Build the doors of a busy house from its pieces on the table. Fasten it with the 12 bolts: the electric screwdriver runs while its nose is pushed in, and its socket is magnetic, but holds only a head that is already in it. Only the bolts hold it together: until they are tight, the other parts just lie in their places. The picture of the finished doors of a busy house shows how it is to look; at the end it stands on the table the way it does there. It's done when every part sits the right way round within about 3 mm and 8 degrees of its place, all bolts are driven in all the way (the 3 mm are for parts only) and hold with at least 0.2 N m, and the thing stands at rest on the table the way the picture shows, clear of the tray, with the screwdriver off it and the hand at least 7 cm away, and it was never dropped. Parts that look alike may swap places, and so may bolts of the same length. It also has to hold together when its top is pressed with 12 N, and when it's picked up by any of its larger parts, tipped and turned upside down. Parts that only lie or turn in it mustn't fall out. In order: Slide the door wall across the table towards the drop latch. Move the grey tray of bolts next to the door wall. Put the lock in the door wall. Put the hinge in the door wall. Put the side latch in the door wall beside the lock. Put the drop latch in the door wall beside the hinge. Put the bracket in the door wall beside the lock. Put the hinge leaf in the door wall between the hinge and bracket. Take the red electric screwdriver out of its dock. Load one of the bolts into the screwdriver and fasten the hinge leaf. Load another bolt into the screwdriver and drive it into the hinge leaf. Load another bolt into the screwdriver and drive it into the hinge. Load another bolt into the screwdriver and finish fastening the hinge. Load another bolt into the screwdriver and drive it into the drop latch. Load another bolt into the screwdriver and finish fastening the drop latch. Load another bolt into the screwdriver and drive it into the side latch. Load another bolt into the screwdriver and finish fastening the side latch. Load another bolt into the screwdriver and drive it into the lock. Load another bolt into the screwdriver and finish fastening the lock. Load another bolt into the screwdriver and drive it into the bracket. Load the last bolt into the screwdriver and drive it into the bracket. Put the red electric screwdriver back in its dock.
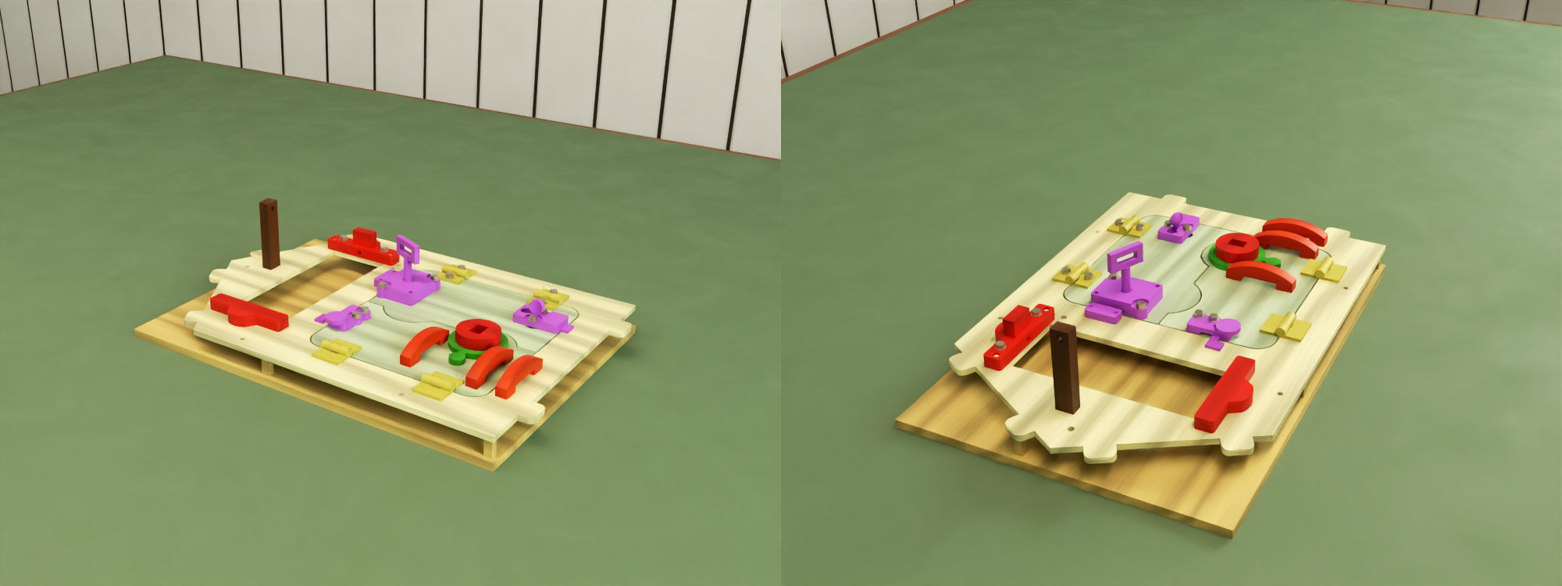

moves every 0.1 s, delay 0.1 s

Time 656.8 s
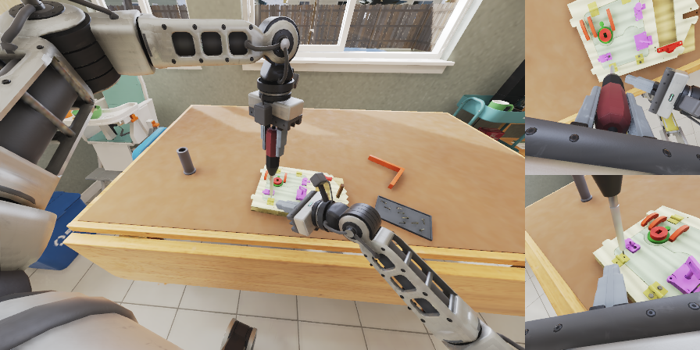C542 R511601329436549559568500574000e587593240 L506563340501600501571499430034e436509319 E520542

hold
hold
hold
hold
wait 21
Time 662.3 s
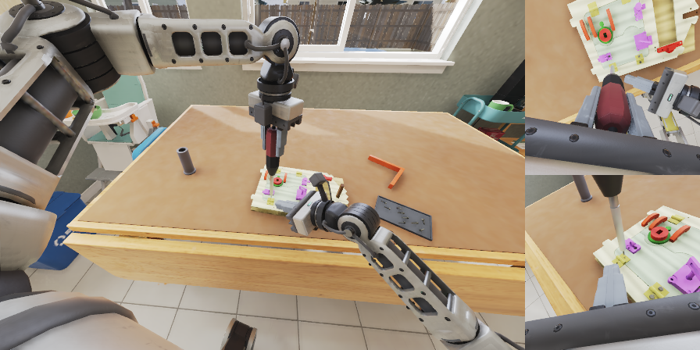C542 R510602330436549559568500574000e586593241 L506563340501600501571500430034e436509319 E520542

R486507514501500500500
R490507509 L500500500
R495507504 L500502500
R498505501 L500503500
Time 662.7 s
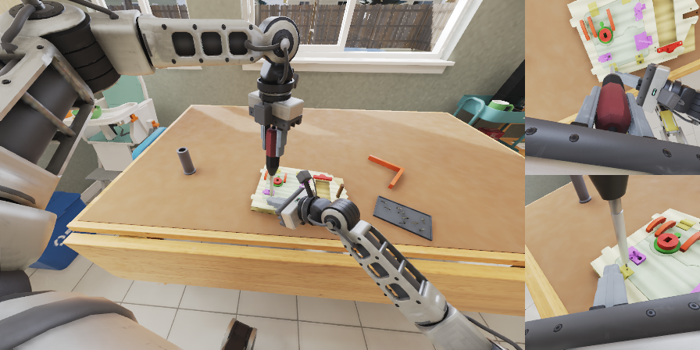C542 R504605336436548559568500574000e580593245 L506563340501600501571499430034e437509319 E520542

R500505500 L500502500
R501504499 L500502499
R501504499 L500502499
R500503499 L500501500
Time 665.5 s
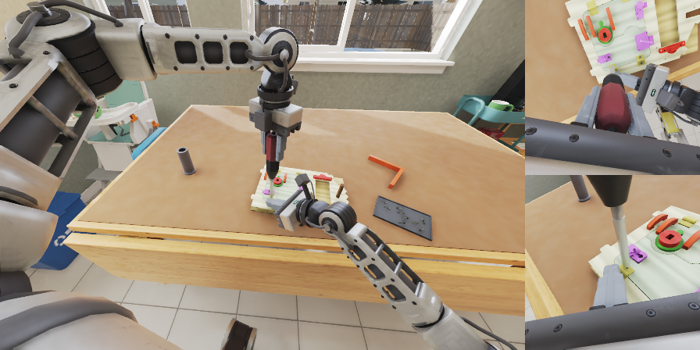C542 R504607336435548560568499574000e579594245 L506566340501600501571500430034e436510320 E520542

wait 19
L499500500
L499501500
L500502500
L500503500
L500503500
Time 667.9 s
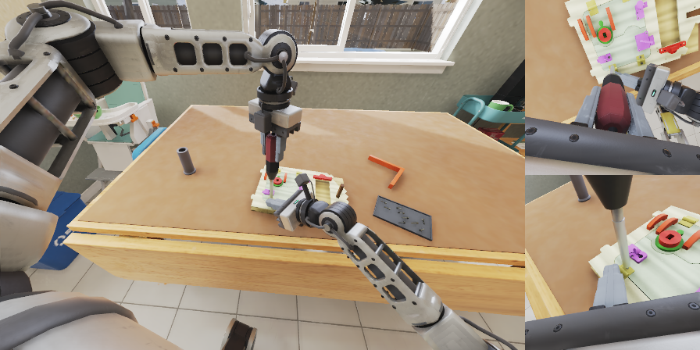C542 R504607336435548560568499574000e580594245 L506567340502600501571499430034e436511320 E520542

L500503500e501498500
L500504500
L500504500
L500505500
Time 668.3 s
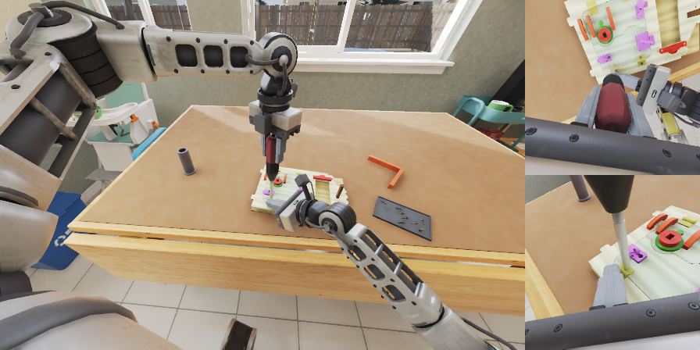C542 R504607336436548560568499574000e579594245 L506568340501600501571500430034e436510320 E520542

hold
hold
hold
hold
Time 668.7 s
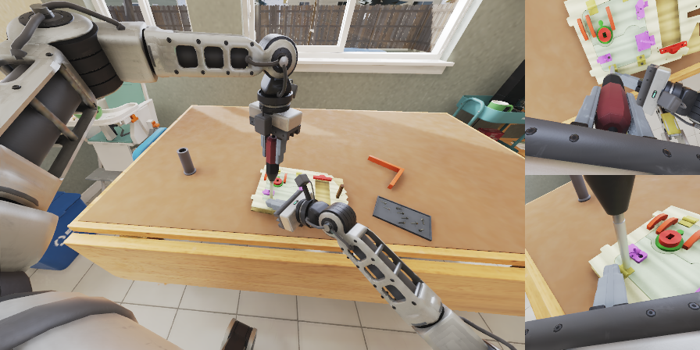C542 R504607336436548560568499574000e579594245 L506568340501600501571500430034e436511320 E520542

hold
hold
hold
hold
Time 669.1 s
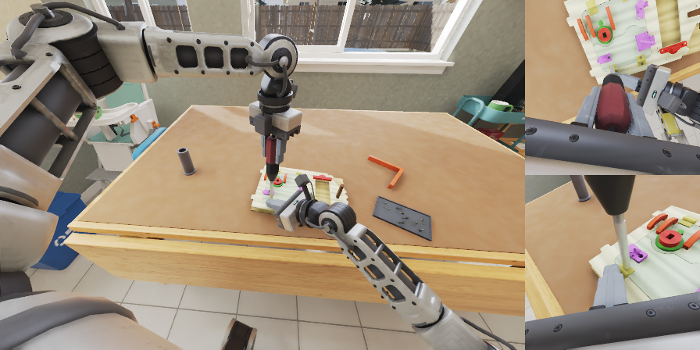C542 R504607336435548560568499574000e579594245 L506568340501600501571500430034e436511320 E520542

hold
hold
hold
hold
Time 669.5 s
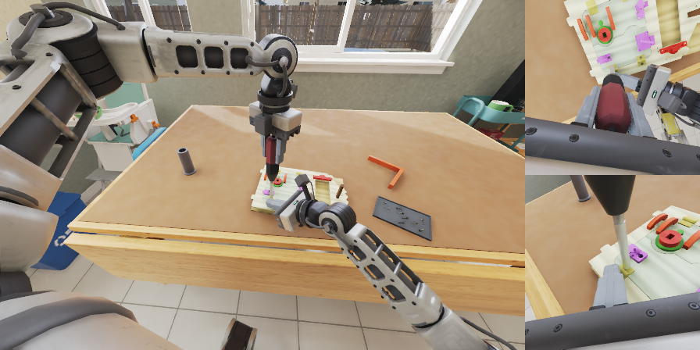C542 R504607336435548560568499574000e579594245 L506568340501600501571500430034e436511320 E520542

hold
hold
hold
hold
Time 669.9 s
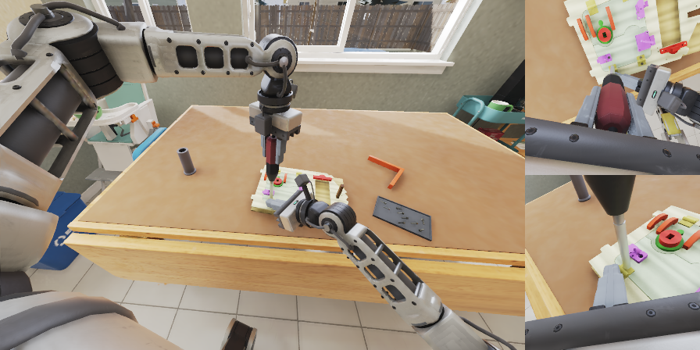C542 R504607336435548560568499574000e579594245 L506568340501600501571500430034e436511320 E520542

hold
hold
hold
hold
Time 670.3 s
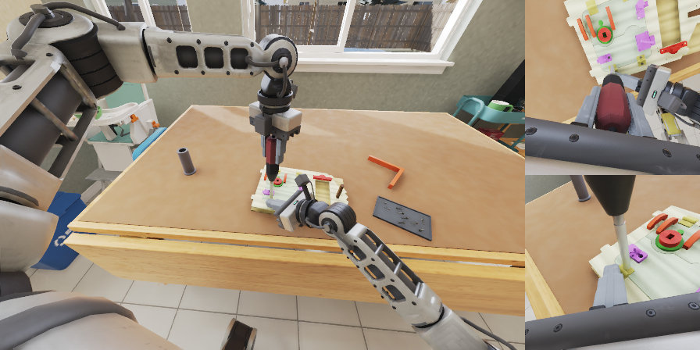C542 R504607336435548560568499574000e579594245 L506568340501600501571500430034e436511320 E520542

hold
hold
hold
hold
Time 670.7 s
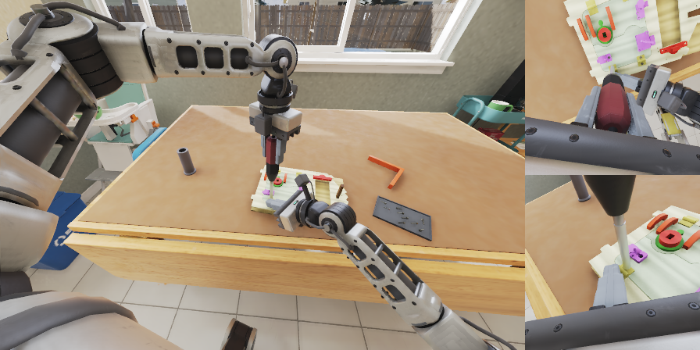C542 R504607336435548560568499574000e579594245 L506568340501600501571500430034e436511320 E520542

hold
hold
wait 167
L500503500
L500504500
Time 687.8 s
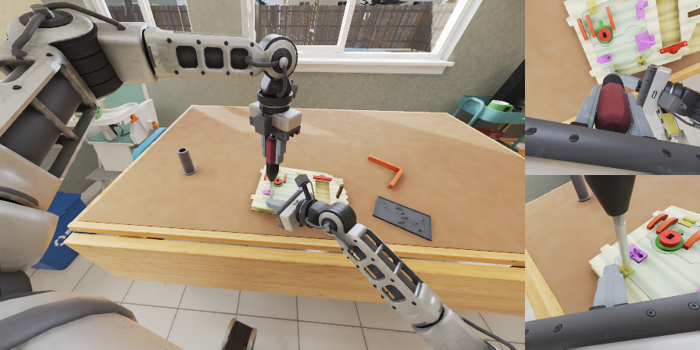C542 R504607336435548560568499574000e579594245 L506568340501600501571500430034e436511320 E520542

L500505500
hold
hold
L500505500
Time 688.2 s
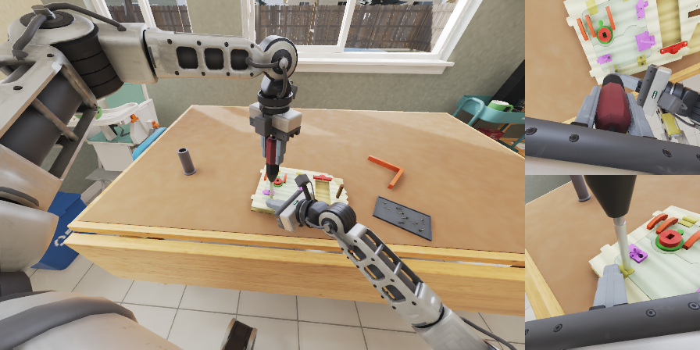C542 R504607336436548560568499574000e579594245 L506569340501600501571500430034e436511320 E520542

hold
L500505500
hold
L500505500
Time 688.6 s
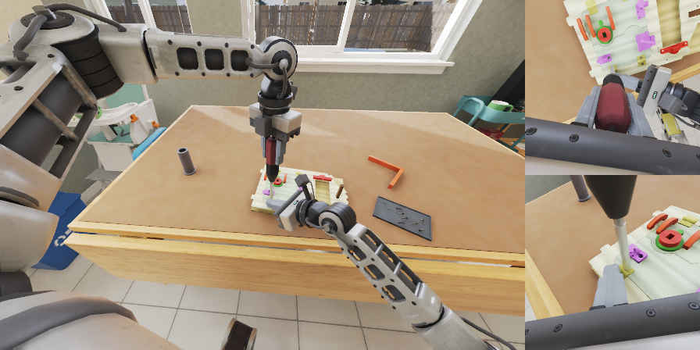C542 R504607336436548560568499574000e579594245 L506569340501600501571500430034e436511320 E520542

hold
L500505501
hold
L500505500
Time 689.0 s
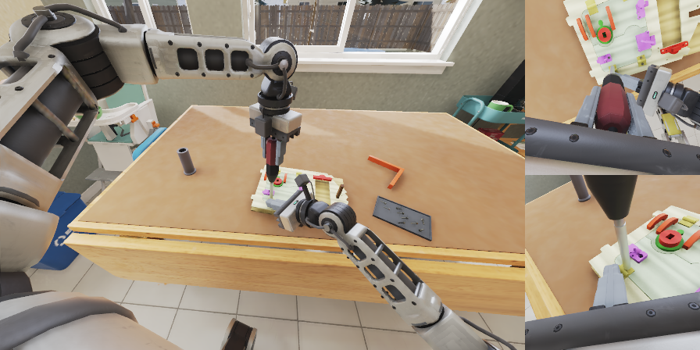C542 R504607336436548560568499574000e579594245 L506569341501600501571500430034e437511320 E520542

hold
L500505500
hold
L500505501
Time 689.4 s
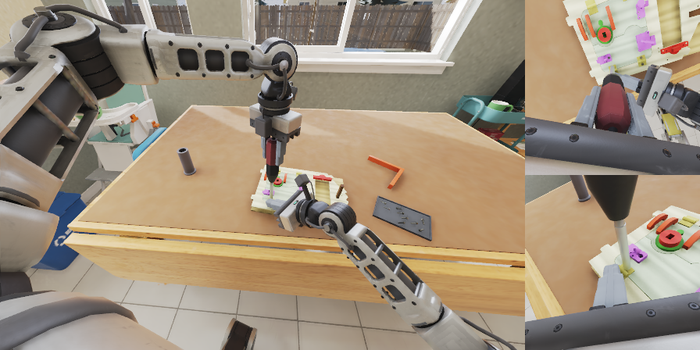C542 R504607336436548560568499574000e579594245 L506569340501600501571500430034e437511320 E520542

hold
L500506500
hold
L500506500
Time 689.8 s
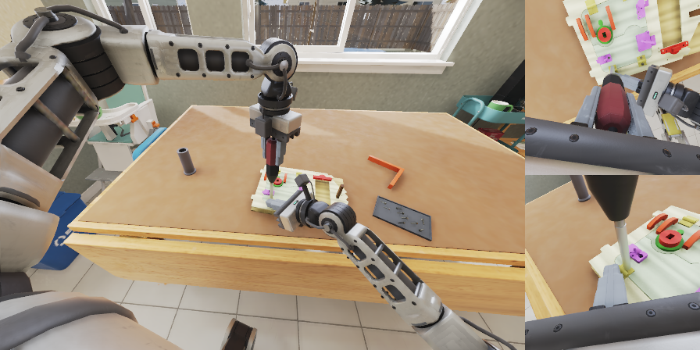C542 R504607336436548560568499574000e579594245 L506570341501600501571500430034e437511320 E520542

hold
L500506500
hold
L500507500
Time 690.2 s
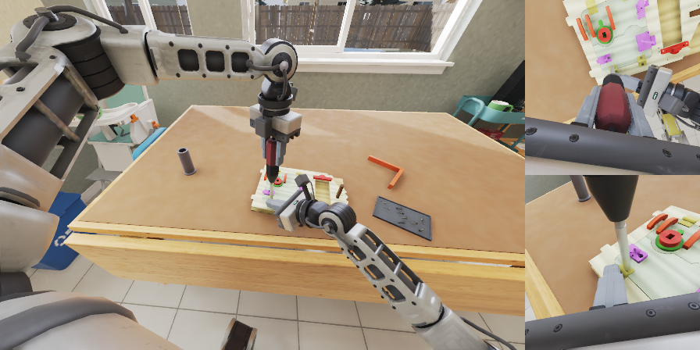C542 R504607336436548560568499574000e579594245 L506570341501600501571500430034e437511320 E520542

hold
hold
hold
hold
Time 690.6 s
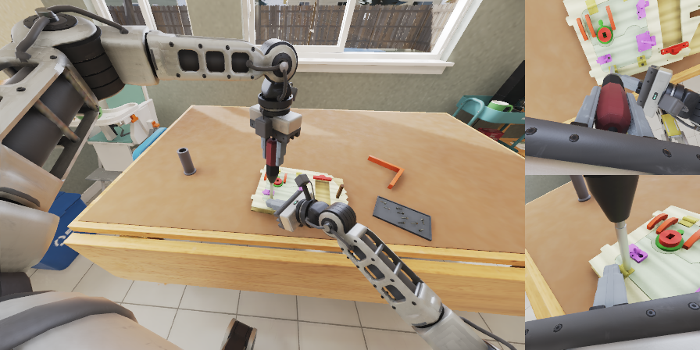C542 R504607336436548560568499574000e579594245 L506570341501600501572500431035e437511320 E520542

hold
hold
hold
hold
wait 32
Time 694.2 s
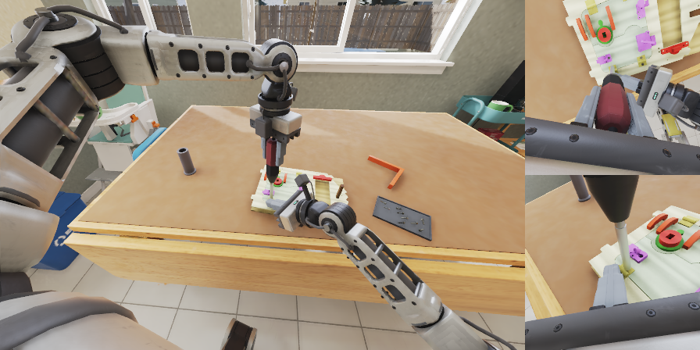C542 R504607336436548560568499574000e579594245 L506570341501600501571500430035e437511320 E520542

hold
hold
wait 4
L500504501
L500500501
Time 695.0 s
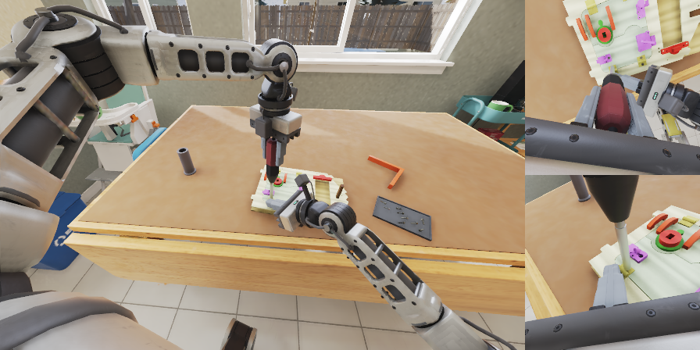C542 R504607336436548560568499574000e579594245 L506570341501600501571500430035e437511320 E520542

L500495500
L500491500
L500484500
L499473501
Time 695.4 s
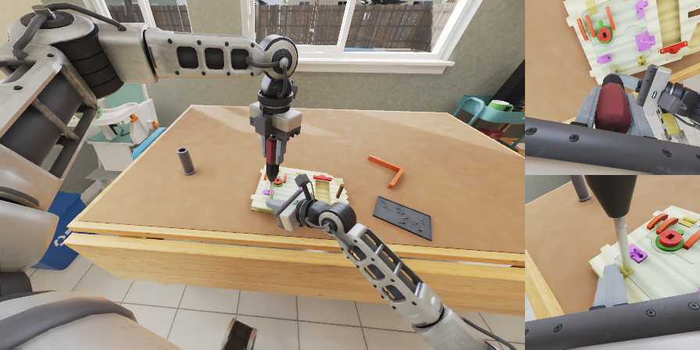C542 R504607336435548560568499574000e579594244 L506568340501600501571500430035e436511320 E520542

L498471506499500497500
L497471514497500492500
R502498499 L494476525495500486500
R505490496 L492482534493500482500
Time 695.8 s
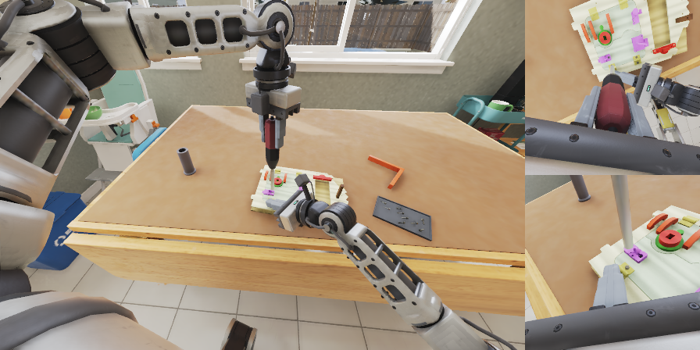C542 R504607336435548560568500574000e580594244 L505555345509600497571491430035e433509319 E520542

R513480496494505502500 L492486538493500480500
R523476498486511505500 L493486537493500480500
R531475500478518509500 L494488531494500483500
R537476502471523511500 L495491524496500487500
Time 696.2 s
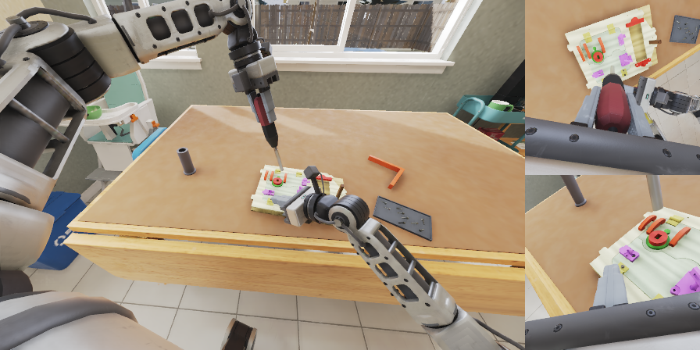C542 R509600334439552559573509568000e582593244 L502550359535593487565466432035e430514319 E520542

R539476502469526512500 L497493515498500492500
R540477502469527512500
R541481501469529512500
R543485501470530511500e501487518
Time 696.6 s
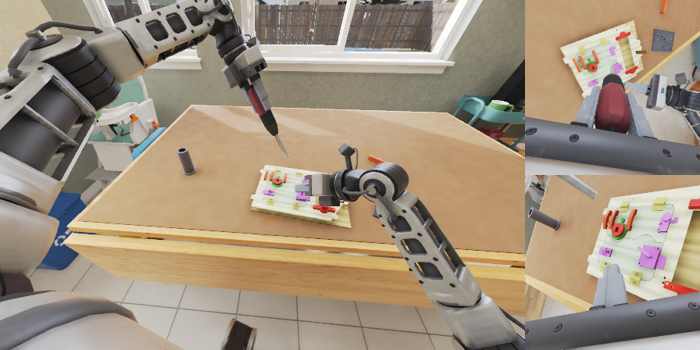C542 R526590335449567554586545525000e583589250 L500547366546587484560455434035e431516320 E520542

R544489501472532510500 L500499500500499499500
R543493501473533508500
R541498501474534507500e510481513
R540501501475535506500e522475510
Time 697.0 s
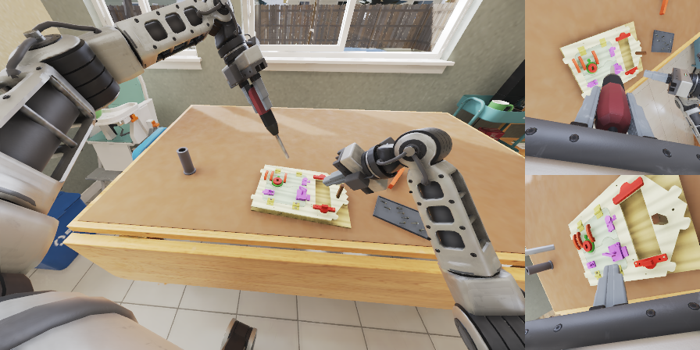C542 R545584336461581543575555463000e584583257 L501547366547587484560455434035e431516320 E520542

R541504501477537504500e526473506
R542507502478538503514e522474505
R542512502480539502507e516480503
R543517501482540500508e513483501
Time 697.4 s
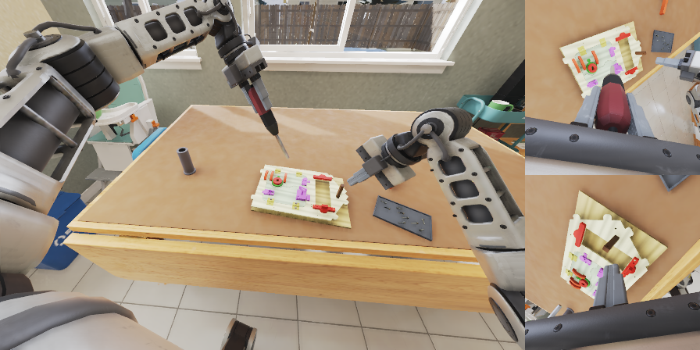C542 R563586336475592529536537414000e594572260 L501547366547587484560455434035e431516320 E520542

R543522500484540498500
R543524500485540497505
R540526499486539497500e501493505
R537524499488538496500e502489506
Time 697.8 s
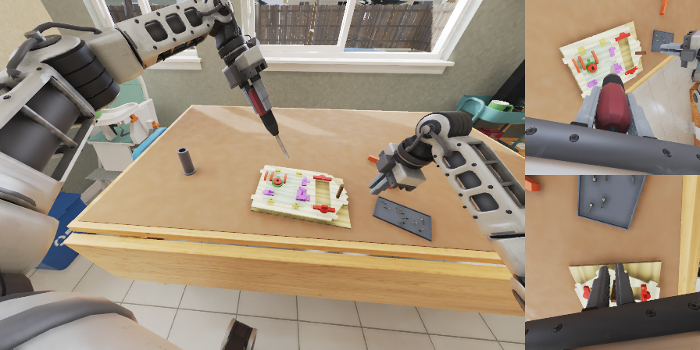C542 R582595337490598515478513403010e597567261 L501547366547587484560455434035e431516320 E520542

R532521499490532496500
R524516499492524497500
R514510499495514498500
R506503500
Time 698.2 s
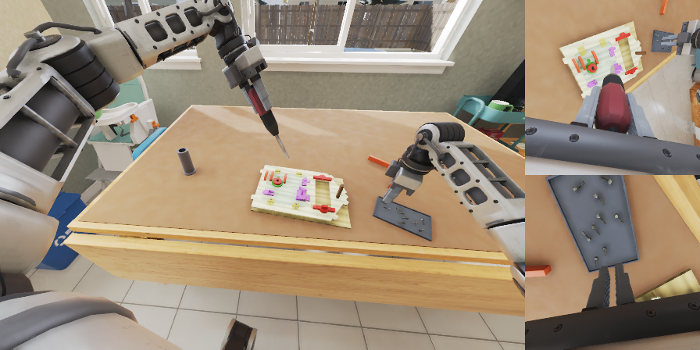C542 R597605336499600501434500425010e596563265 L501547366547587484560455434035e431516320 E520542

R501500500500501499500
R500500500
hold
hold
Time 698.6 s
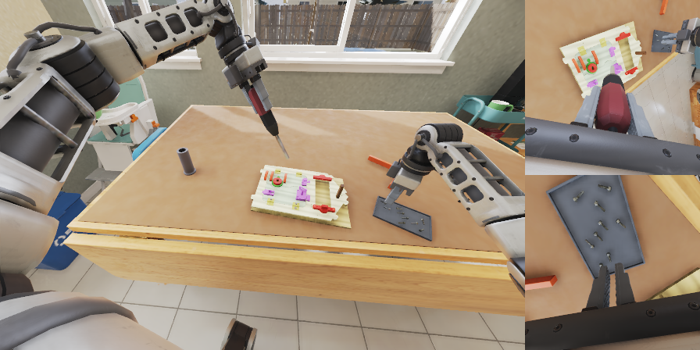C542 R597606336500600500432500426010e596563265 L501547366547587484560455434035e431516320 E520542

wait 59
R500501500
R500506500
R500512500
R500514500
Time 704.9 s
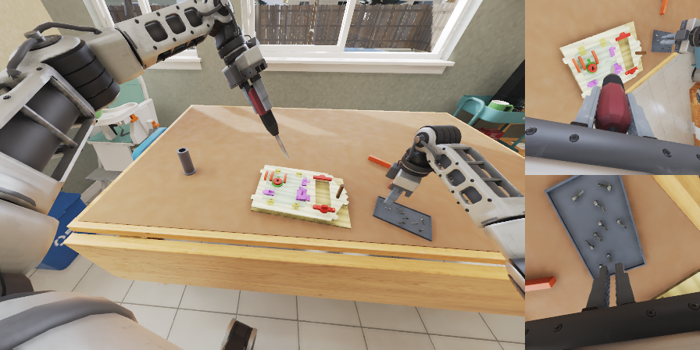C542 R597607336500600500432500426010e595563265 L501547366547587484560455434034e431516320 E520542

R500513500
R500511500
R500509500
R500508500
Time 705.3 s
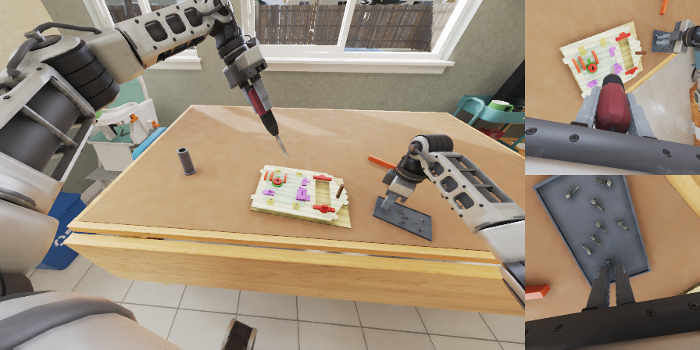C542 R597613336500600500432500426010e595565264 L501547366547587484560455434034e431516320 E520542

R500507500
R500504500
hold
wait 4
R500503500500500500490
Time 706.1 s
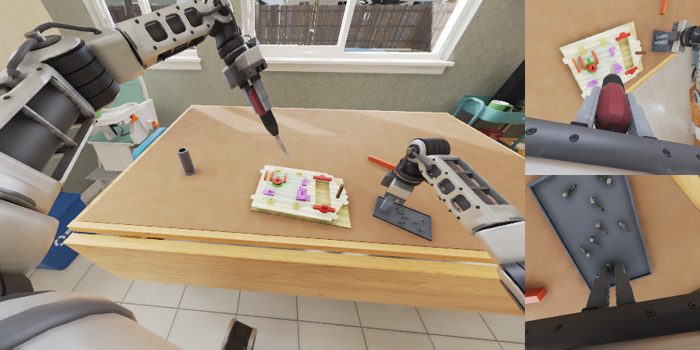C542 R598615336500600500432500426010e594565264 L501547366547587484560455434034e431516320 E520542

hold
hold
hold
hold
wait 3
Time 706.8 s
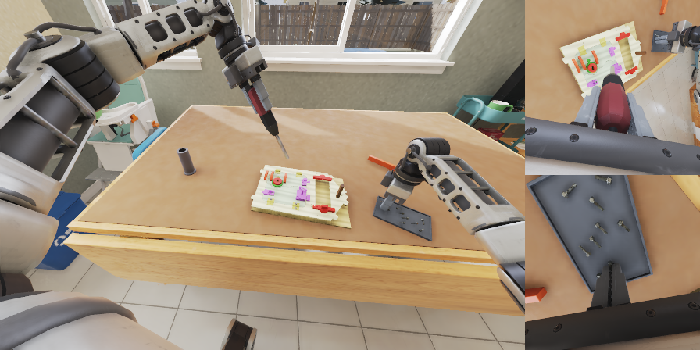C542 R598615336500600500432500426002e594565264 L501547366547587484560455434034e431516320 E520542

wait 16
R500498500 L501501500
R500488500 L504507498
R498475502501495501500 L506513496
R490468503503485502500 L507516495
R483467505505474504500 L507516496
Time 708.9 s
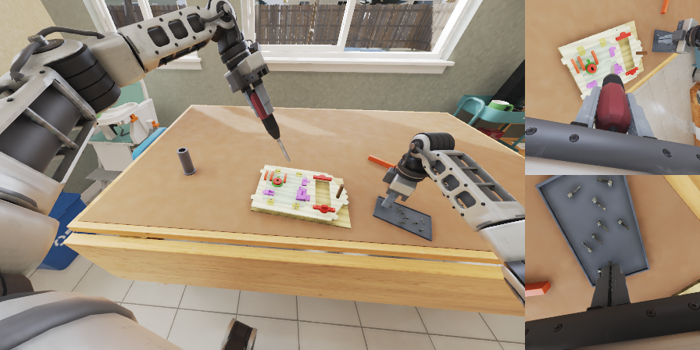C542 R596608337499600501437501422002e596563265 L503551365547587484560455434034e430519320 E520542

R477469506506465505500 L505513496
R473471508507460506500 L503508496
R470472509508458506500
R470473509509458505500
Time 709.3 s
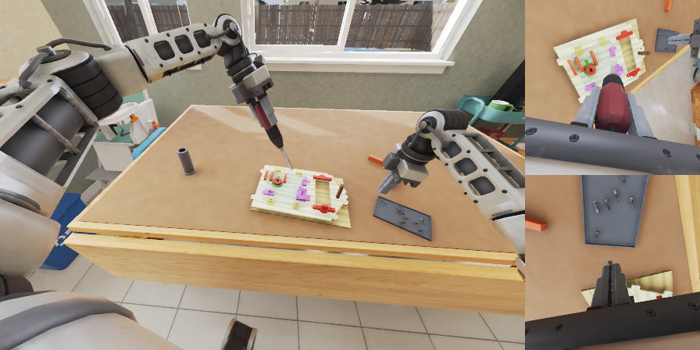C542 R588596339491599507478505403002e597560266 L505557363547587484560455434034e430520321 E520542

R471477509511458505500
R471481509512459504500 L500498500500501499500
R471485509513459503500
R470488508514459503500e492501506
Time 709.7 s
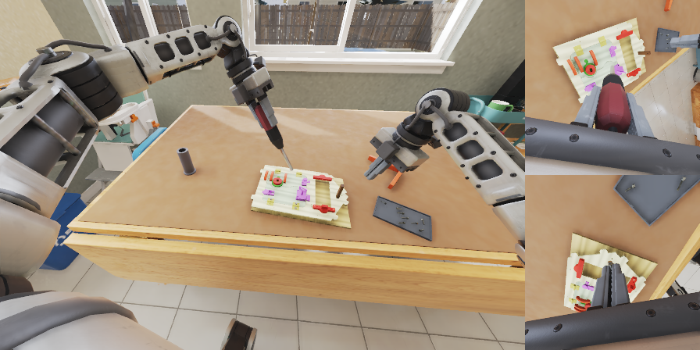C542 R573585344476596513545523414002e595555269 L505557363547587484560455434034e430521321 E520542

R471493507516460503500 Le500496499
R471497507517460503500
R472500509519461502500
R471504510520462501500
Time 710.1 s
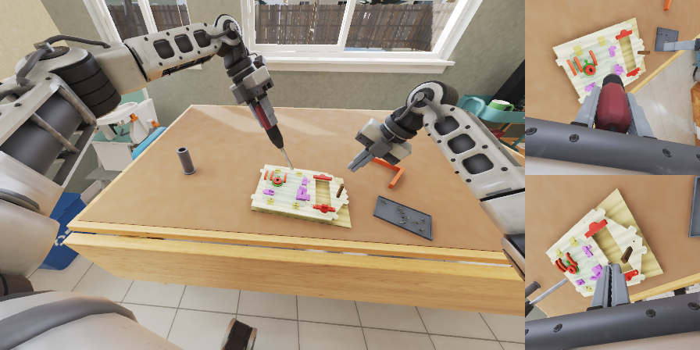C542 R561582347464592517580539455002e592556271 L505556363547587484560455433034e430519320 E520542

R471507509521462501500
R471509509522463500500
R472513509524464500500
R472515509525465499500
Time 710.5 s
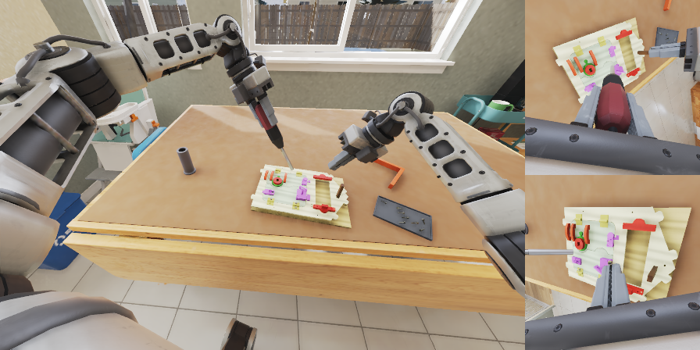C542 R549584351453586521588544518002e589559272 L505556363547587484560455433034e430519320 E520542

R472516508526466499500
R472517507527466499500
R474518507526468499500
R477516507523472500500
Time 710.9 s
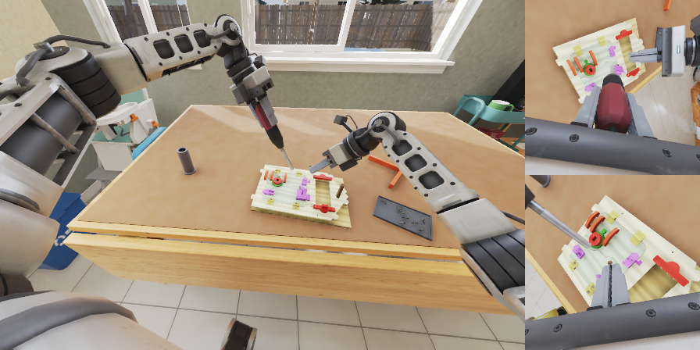C542 R536591354442577525563525573002e584564272 L505556363547587484560455433034e430519320 E520542

R482512504518478500500
R488507502512485500500
R494503501506493499500
hold
